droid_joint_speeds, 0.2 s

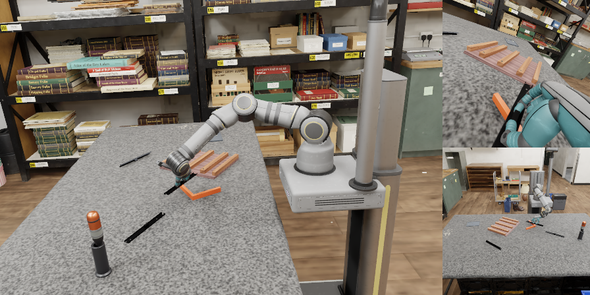R joints 22 71 43 71 93 -87 -10, 571 -111 66, 32 -26 -91, -52 -85 5, 7, tips 15 25 90, 15 51 91, 5 38 52. Torso joints 556. Base. Camera 384 1252 743, 1 -93 -36, -100 1 -6

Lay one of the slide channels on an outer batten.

[0.00, 0.00, 0.00, 0.00, 0.00, 0.00, 0.00, 1.00, 0.000, 0.000, 0.000, 0.000, 0.000, 0.000, 0.000, 0.000, 0.000, 0.000, -0.008, -0.318, 0.01]
